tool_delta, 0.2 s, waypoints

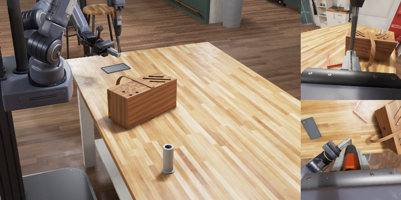R -160 551 2002, 0 100 0, 34 0 -94, 32. L -169 721 2009, 75 18 -64, -65 0 -76, 2. Base. Camera 1673, 0 44 90, 100 1 0

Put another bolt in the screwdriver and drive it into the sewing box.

R500500499500500500469 L502500500500500500498 B500500500
